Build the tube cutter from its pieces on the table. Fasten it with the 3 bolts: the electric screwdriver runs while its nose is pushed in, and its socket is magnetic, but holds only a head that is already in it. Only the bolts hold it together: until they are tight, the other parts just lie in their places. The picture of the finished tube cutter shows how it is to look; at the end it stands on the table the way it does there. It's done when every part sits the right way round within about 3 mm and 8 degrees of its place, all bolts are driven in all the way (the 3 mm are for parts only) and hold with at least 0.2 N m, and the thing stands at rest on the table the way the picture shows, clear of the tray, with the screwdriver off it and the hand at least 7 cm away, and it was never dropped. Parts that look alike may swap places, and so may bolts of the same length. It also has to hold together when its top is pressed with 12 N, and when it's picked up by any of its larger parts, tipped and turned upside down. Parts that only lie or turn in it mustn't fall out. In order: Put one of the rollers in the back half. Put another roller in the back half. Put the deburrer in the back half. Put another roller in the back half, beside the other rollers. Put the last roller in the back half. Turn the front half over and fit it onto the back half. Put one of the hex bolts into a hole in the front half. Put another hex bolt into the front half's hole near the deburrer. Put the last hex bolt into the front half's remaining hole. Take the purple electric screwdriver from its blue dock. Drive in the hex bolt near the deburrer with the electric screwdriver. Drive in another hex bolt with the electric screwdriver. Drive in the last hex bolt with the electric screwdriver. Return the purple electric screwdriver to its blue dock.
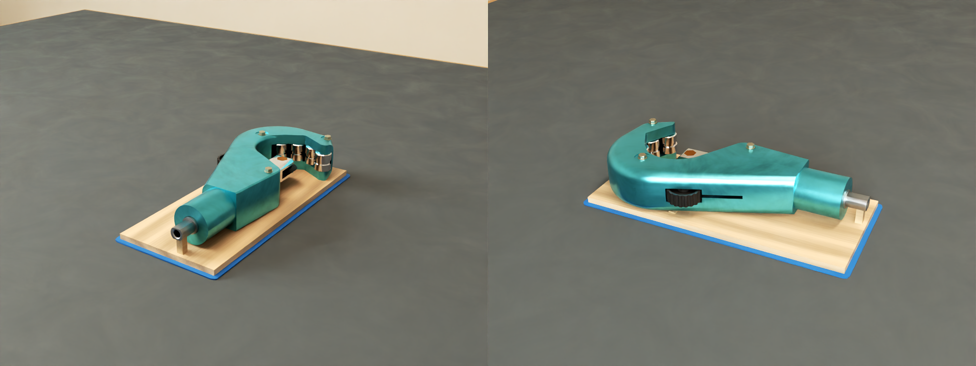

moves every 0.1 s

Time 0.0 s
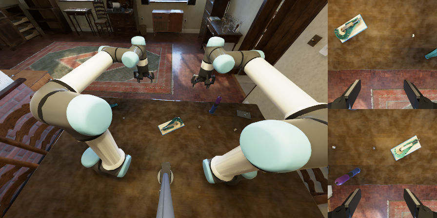C553 R568630392500600500400500506085 L468637414500600501400500506085

hold
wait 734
R500501499500500500460
R501508495500499500460
R502517490500497500460
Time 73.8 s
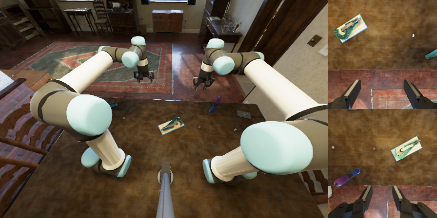C553 R568632391500600500400500505047 L468637414500600501400500506085

R504528485500495500486
R507538480500493500500
R509545478500493500500
R511546478501493500500
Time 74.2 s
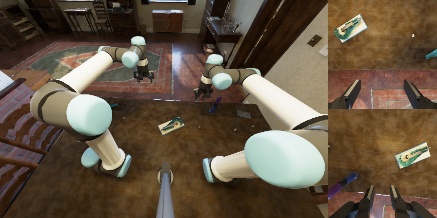C553 R572650382500600499400500494034 L468637414500600501400500506085

R513546476501492500500
R513545474501492500500
R512545473500492500500
R511545472500492499500
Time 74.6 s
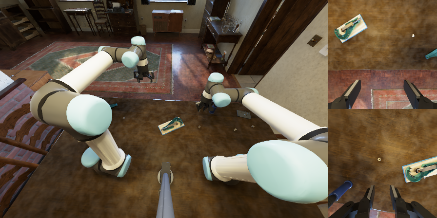C553 R577671371499600499402499482034 L468637414500600501400500506085

R511546474501493499500
R510545479501493500500
R508546482500494500500
R505545485500496499500
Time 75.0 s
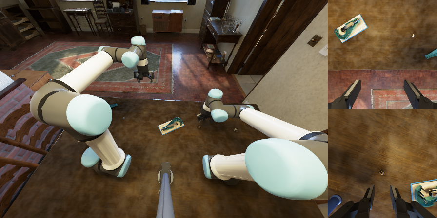C553 R581691362500600499404499473034 L468637414500600501400500506085

R503538491500498499500
R502528495
R501515498
hold
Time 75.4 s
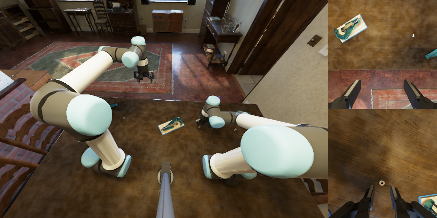C553 R582701360500600499404500471034 L468637414500600501400500506085

hold
hold
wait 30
R500500500500499500492
R500505500
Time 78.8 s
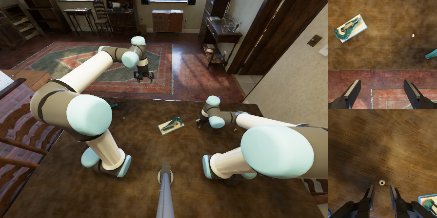C553 R582701360500600500404500471025 L468637414500600501400500506085

R501510500
R501514500
R501515500
R500513500
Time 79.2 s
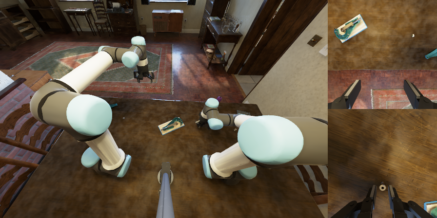C553 R582707360500600499404500471026 L468637414500600501400500506085

R499510500
R499506500
hold
hold
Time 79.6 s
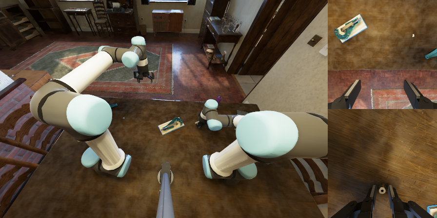C553 R582709360500600500404500471026 L468637414500600501400500506085

R500500500500501500474
hold
hold
hold
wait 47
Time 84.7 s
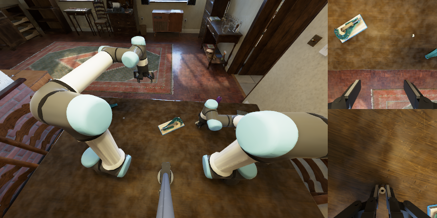C553 R582709360500600500404500471014 L468637414500600501400500506085

R500498500 L498501499500500500460
R500493500 L493507496500500500460
R500487500 L485514492500500500460
R498480501500499500500 L474523486500500500477
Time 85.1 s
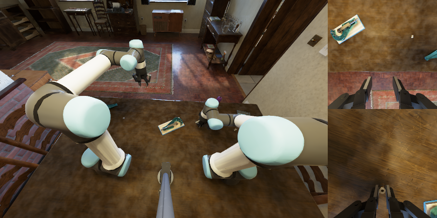C553 R582705360500600500404500471014 L463641411500600501400500506036

R494475503500498500500 L467528481
R485473505500496500500 L466532478
R476475507500493500500 L466534476
R470483510499492500500 L465533477
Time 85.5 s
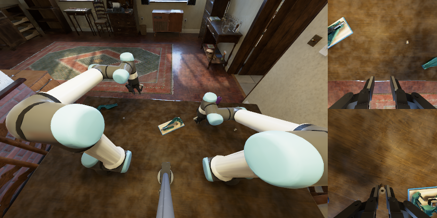C553 R574694362501600500407501464014 L448656402500600501400500506035

R466491512499491501500 L463533479
R464493513500490501500 L463534478
R464493512500491501500 L464533478
R464493510500491501500 L464533478500501501500
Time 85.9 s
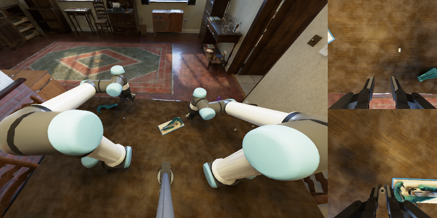C553 R558691367501600499413500451014 L432671392500600501400500506035

R465495509500491501500 L466532480
R465498508500490501500 L464534480
R468503507500491500500 L464536480
R474510507501493500500 L469541483
